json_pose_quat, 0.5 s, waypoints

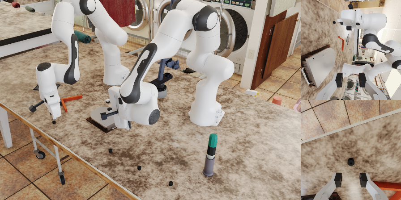R 630 -227 58, 0 0 -100, -29 -96 0, 34. L 517 102 195, 0 -98 -20, 0 -20 98, 30. Camera 1308 1005 924, -67 -55 -51, -64 77 2
{"right": {"position": [0.630, -0.227, 0.058], "rotation": [0.001, -0.989, 0.145, 0.000], "gripper": 0.034}, "left": {"position": [0.517, 0.102, 0.195], "rotation": [0.634, 0.774, 0.000, 0.002], "gripper": 0.030}}

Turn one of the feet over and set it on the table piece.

{"left": {"position": [0.522, 0.063, 0.172], "rotation": [0.708, 0.707, 0.001, 0.002]}}
